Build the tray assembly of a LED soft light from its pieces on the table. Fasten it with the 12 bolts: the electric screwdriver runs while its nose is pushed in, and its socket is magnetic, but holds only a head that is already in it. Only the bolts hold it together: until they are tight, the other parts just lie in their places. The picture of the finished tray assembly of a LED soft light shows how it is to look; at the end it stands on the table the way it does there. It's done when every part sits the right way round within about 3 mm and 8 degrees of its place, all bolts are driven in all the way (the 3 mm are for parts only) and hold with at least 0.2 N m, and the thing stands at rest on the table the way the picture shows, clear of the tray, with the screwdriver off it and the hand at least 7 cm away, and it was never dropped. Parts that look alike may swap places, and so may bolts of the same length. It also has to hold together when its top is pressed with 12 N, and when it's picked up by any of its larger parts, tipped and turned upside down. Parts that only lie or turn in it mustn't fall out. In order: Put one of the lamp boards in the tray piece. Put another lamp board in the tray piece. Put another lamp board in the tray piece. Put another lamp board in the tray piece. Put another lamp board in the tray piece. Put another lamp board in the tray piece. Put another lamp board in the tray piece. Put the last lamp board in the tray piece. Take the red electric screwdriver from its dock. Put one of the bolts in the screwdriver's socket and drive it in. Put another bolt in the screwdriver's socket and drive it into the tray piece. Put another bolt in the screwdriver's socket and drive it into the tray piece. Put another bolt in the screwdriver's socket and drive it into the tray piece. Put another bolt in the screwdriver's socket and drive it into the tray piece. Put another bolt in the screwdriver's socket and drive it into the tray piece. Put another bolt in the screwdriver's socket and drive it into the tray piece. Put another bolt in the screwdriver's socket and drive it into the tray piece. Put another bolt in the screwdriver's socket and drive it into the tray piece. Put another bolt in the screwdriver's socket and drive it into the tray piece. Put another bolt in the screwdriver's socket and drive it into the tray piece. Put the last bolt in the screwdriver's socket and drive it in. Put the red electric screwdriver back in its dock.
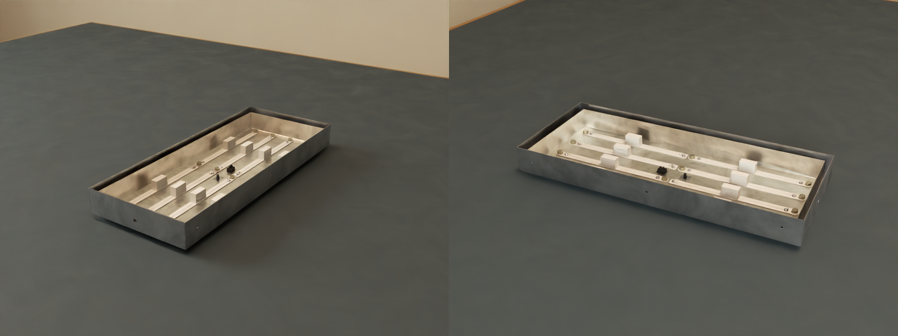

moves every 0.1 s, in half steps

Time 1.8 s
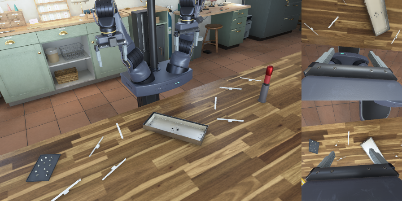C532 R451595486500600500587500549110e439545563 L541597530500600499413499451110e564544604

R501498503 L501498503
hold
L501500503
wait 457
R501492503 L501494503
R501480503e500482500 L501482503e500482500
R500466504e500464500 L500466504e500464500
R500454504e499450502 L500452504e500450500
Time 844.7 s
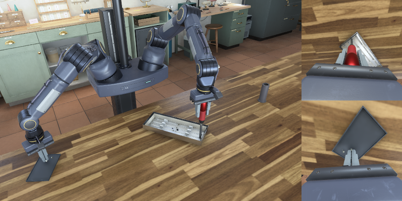C532 R371683425496600504428500430002e425576455 L550649452498600503405500468035e541555519

R561464503490482487500e518448518
R595476506484474481500
R610486510482470475500
R614490512483470474500e497448523
R618490513483468472500 L499500502
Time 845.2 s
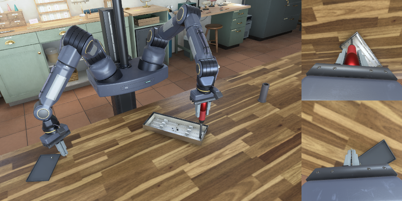C532 R398677427517598491448501414002e426560461 L550649452498600503405500468035e541555519

R618488511483468472500 L496500505497500497500
R613488509486470471500e487476512 L488500508495500491500
R613488509487470469500 L478500513492500484500
R622488508489468468500 L470504516486500475500
R623486511491468468500e504504500 L468504520485500472500
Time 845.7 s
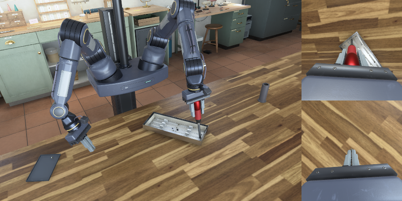C532 R429674429547588489476501403002e423553465 L545649455515599494406512468035e534548521

R621488510493468469500 L470506520485500472500
R619490510496470468500 L474508517488500476500
R619492510498470467500 L479508515490500481500
R617494511498470467500 L487504512495500487500
R612494511499470470500e525542482 L492496510499500493500
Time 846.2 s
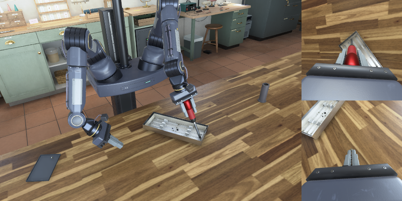C532 R461672432571570504505501400002e426559462 L538651458533593484410526466035e517541522

R611494513501470470500 L497482507
R614496516504470469500 L500464504
R612498515506470470500 L490448492502500505500
R609498514508470471500 L469440475507500514500
R607498513509472471500e540580486 L445440460511500522500
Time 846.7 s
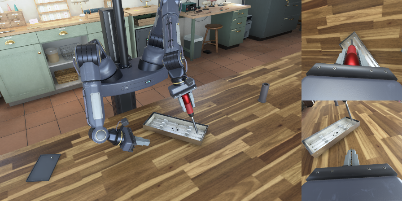C532 R491671435583547530533501406002e434575457 L534640455527596489408522467035e518538525

R603502512509474473500 L423450449513500527500
R587502509507478477500 L413460443513500527500
R561500510507484483500 L411462442513500527500
R534496507504492491500 L419466450514500525500
R514498503502498496500 L436478461509500521500
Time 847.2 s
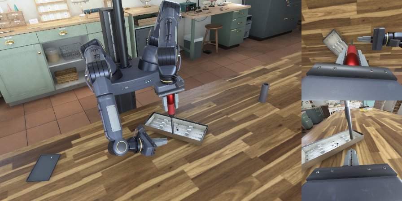C532 R508672437583532545548500412002e442592456 L512630440503600501405504468035e518549515

L455492473505500515500
L479508487501500507500
L495512496
hold
R498496504 L501498503500500500500
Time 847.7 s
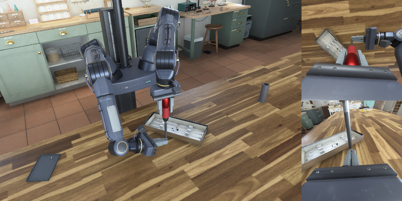C532 R508672437583532545548500412002e442592456 L508632437498600503405499468035e516555511

hold
R501498503
hold
hold
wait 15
L500500504498500499500
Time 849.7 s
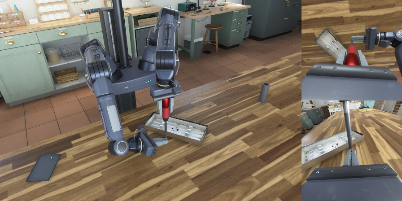C532 R508672437583532545548500412002e442592456 L508632437498600503405499468035e516556511

L502504505496500498500
L502504505
L503502503
L501502503
L500502504
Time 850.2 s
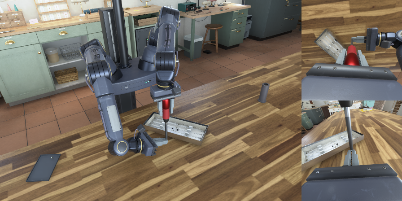C532 R508672437583532545548500412002e442592456 L509633437499600502405500468035e516555511

L500500504500508500500
L503498503500520500500
L503500503500538500500
L500500504500558500500
L500500504500576500500
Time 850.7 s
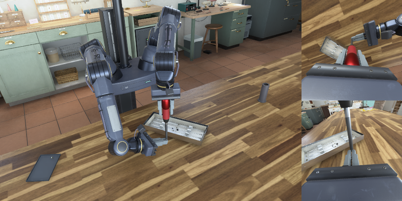C532 R508672437583532545548500412002e442592456 L509634437500600502400500503035e517555511

L500500504499586502500
L500500504499590502500
L500498504500592500500
L499498502500590500500e517516496
L500498500500586500500
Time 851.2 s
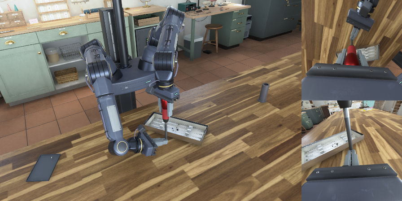C532 R508672437583532545547500412001e442592456 L509634437500600502435499576035e522556511

L502500501500556500500
L503498503498510499500
L502500505498468499500
L500498504500442500500
L500498504500424500500
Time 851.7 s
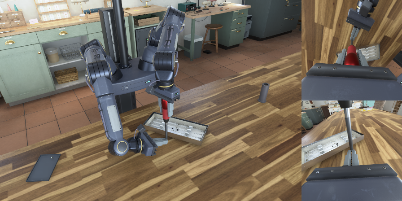C532 R508672437583532545548500412002e442592456 L509634437500600501426499567035e522556511

L499500502500412500500
L499500502500408500500
L497500503500412500500
L498500504500412500500
L498500504500412500500
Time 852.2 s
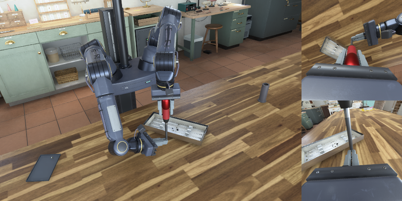C532 R508672437583532545548500412001e442592456 L509634437499600502401500489035e518555511

L501498503500436500500
L501496503500470500500
hold
hold
L500496504
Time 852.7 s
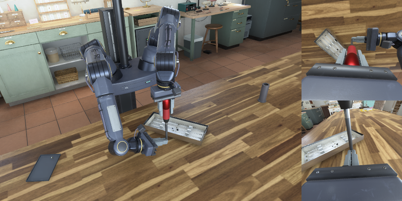C532 R508672437583532545548500412001e442592456 L509634437499600502405500468035e517555511

hold
hold
L501496503
hold
L501496503
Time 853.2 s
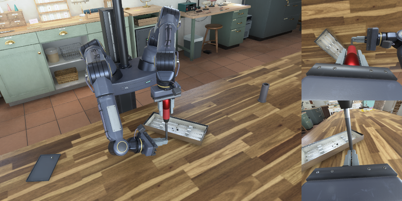C532 R508672437583532545548500412002e442592456 L509634437499600502405500468035e517555511

hold
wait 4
L501492503
L501486503
L500486500
L502490496
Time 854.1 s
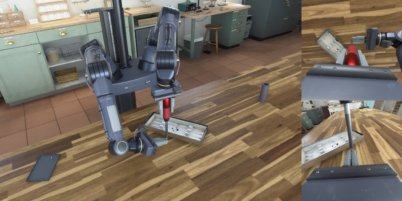C532 R508672437583532545548500412002e442592456 L509632437499600502405500468035e517555511

L502494496
hold
hold
hold
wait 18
L500500506
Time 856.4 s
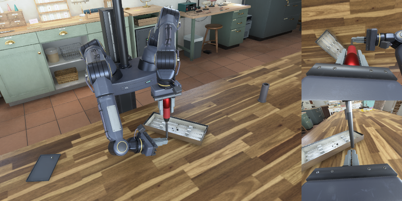C532 R508672437583532545548500412002e442592456 L509632436499600502405500468035e516556511

L498504510
L498504510
L499504508
L500504504
L501502503500502500500
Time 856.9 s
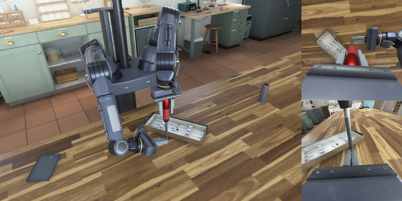C532 R508672437583532545548500412002e442592456 L509634437499600502405500468035e517555511

L501500503500510500500
L501500503498524499500
L501500503498544499500
L501500503500564500500
L501500503500580500500
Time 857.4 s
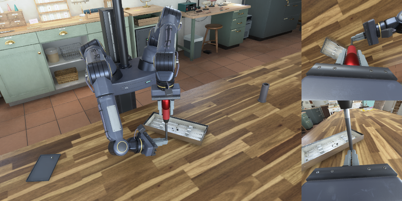C532 R508672437583532545547500412002e442592456 L509634437499600502400499507035e518556511

L501500503500588500500
L499500502500594500500
L499500502499594502500
L500500500499590502500
L500500500497580501500
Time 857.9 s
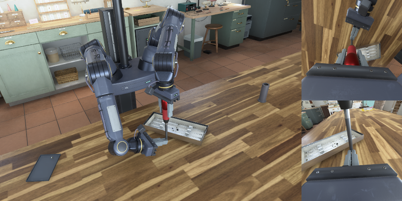C532 R508672437583532545547500412001e442592456 L509634437501600502439499579035e521557511

hold
L500500500497498501500
L502498501497458501500
L499500502497436501500
L498498504498420499500
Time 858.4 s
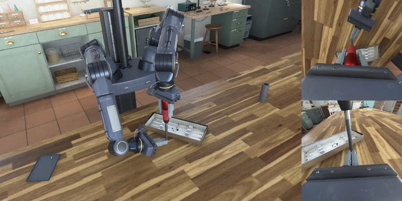C532 R508672437583532545547500412001e442592456 L509635437500600502422499563035e521557511

L499498502498410499500
L499498502498410499500
L501498503497410501500
L499498502498412499500e497500501
L498498504498416499500
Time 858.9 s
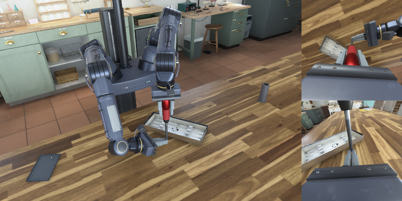C532 R508672437583532545548500412002e442592456 L509635437499600502400499493035e518556511

L499498502498444499500
L501494503497478501500
hold
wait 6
L499494502
hold
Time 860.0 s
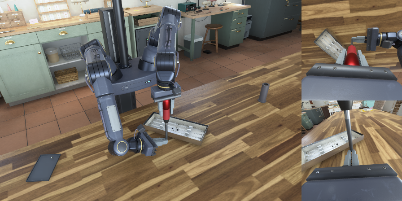C532 R508672437583532545547500412002e442592456 L509634437499600502405499468035e518555511

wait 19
L499496502
R501500503498500499515 L499498502
R501500503498500499509
hold
hold
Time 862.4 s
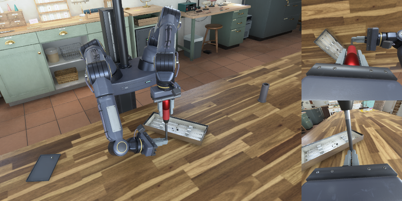C532 R508672437584532545547500412002e442592456 L509635437499600502405500468035e517555511

hold
hold
hold
L502482505
L507468509
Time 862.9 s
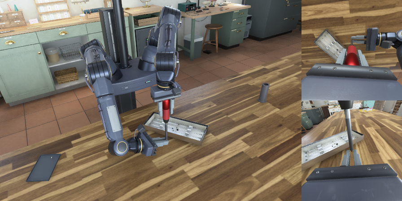C532 R508672437584532545547500412011e442592456 L509634437499600501405499468035e518555512

L533474520
R498498504499498502503 L563494532
R487498501498492506500 L589506541
R468496498494484509500 L599508544
R441498497488472514500 L599512549
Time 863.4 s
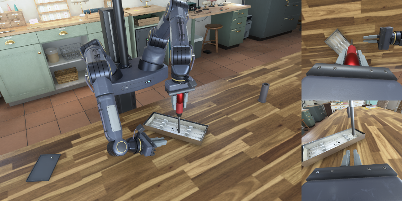C532 R506672437581534548551500414011e442592456 L523632444499600501405499468035e528548518

R415498498480460522495 L598514551
R393496498474448526500e511490505 L601512550
R383496496472442527500 L597510548e548498526
R380496497469442524500 L571516538
R376492493464440520500 L545524523
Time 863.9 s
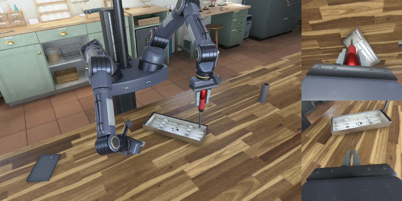C532 R481672435546560565582498443008e444586457 L550636456499600501405499468035e541545527

R374498492463438517500 L518538514
R375498488462438515500 L505538504
R378498492459438509500e518436525 L499528502
R386500495459440505500 L499514502
R386504493459440501500 L499504502
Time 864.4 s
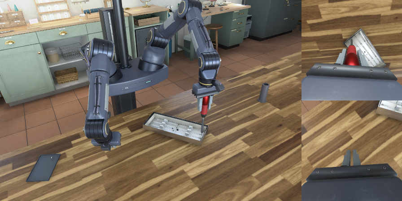C532 R445672432501587549600498501008e446570463 L553645458499600501405499468035e543549525

R385506490458440496500 L499502502
R385506490461440491500
R392502495464442488500 L499498502
R390502501466444484500
R394502505466446482500
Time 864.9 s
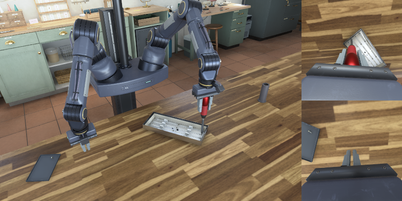C532 R415673429494599513585498553008e431552467 L553646458499600501405499468035e543549525

R397502504473446482500
R397500499480446485500e376488508
R394502496489446491500
R395504494493446495500
R413508495497456497500
